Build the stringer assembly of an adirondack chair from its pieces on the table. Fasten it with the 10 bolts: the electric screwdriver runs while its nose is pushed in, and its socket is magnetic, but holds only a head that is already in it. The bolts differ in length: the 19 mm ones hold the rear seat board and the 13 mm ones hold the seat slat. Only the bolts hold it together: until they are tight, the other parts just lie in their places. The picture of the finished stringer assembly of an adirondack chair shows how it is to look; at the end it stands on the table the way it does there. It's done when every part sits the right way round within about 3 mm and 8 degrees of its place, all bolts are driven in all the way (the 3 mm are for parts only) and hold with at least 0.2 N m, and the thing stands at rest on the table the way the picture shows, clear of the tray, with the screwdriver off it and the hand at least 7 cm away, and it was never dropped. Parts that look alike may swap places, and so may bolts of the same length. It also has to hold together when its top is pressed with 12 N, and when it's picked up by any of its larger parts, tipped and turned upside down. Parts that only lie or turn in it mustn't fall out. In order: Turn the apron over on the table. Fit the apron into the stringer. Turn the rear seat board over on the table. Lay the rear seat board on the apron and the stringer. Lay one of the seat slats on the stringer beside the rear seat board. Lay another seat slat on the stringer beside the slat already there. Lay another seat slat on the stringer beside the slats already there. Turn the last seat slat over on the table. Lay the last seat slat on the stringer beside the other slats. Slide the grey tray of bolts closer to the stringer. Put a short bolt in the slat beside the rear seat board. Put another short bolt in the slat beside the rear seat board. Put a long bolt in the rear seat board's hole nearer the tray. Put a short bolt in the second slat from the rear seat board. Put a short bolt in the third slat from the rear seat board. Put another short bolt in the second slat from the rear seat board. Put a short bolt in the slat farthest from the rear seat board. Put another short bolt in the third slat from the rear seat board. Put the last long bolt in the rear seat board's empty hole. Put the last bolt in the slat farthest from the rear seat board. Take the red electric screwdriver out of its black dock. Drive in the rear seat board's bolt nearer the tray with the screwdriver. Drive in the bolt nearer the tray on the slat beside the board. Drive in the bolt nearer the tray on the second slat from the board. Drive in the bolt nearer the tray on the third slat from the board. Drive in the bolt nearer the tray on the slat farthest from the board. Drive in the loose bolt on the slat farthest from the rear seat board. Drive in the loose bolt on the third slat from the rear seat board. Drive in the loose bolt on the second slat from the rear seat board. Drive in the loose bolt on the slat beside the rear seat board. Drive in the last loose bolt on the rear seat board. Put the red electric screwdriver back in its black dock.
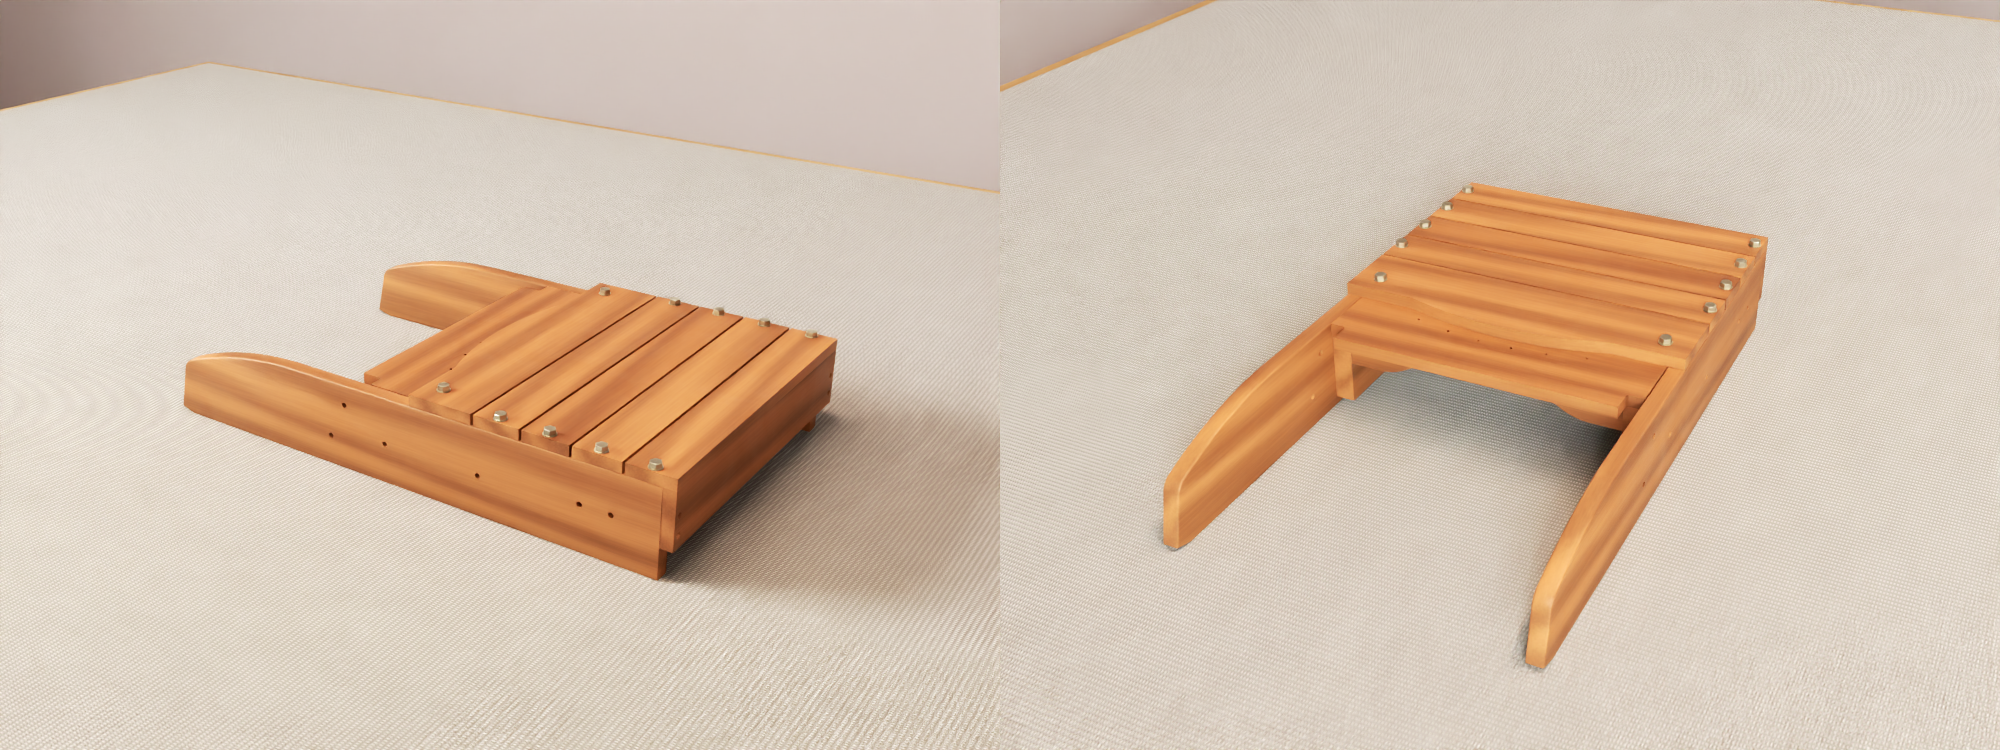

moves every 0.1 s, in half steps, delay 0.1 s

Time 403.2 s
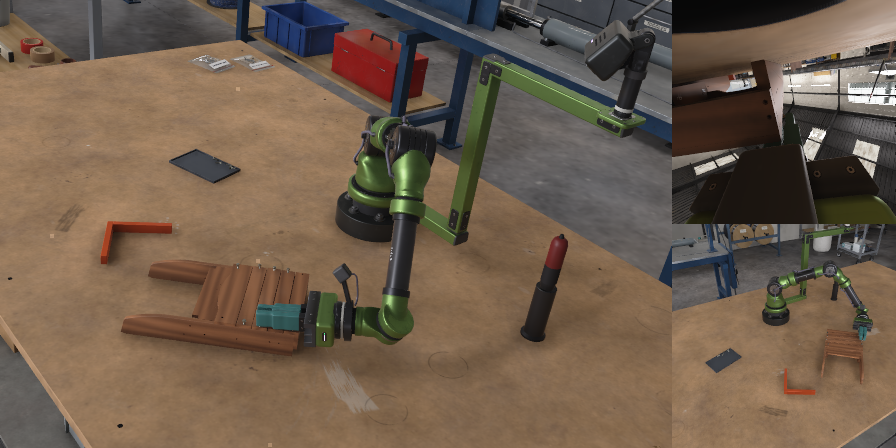C530 R488710530401510507493500400006e548647579

hold
R502502498
R504502499
R504502501
hold
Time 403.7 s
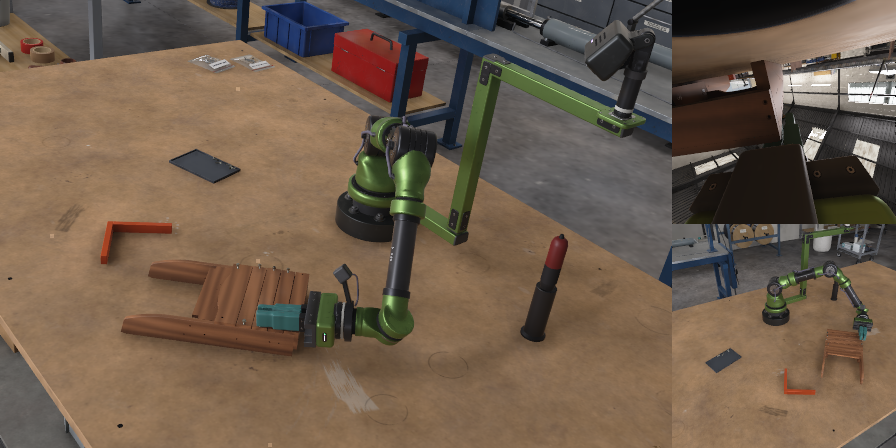C530 R488709530401509507493500400006e548647579

R502502502
hold
R500502502
R498502500
R498504500
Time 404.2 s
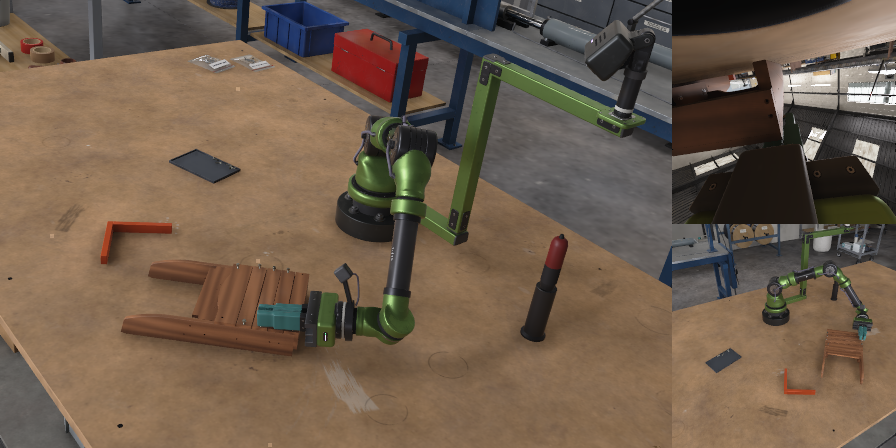C530 R488710530401510506494500400006e548647579

R498506500
R498508500
hold
hold
hold
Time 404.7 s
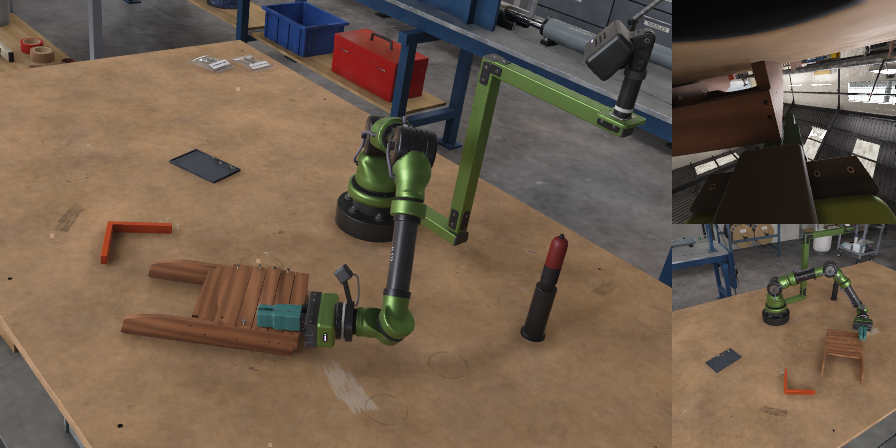C530 R488710530401509507493500400006e548647579

hold
hold
hold
hold
hold
hold
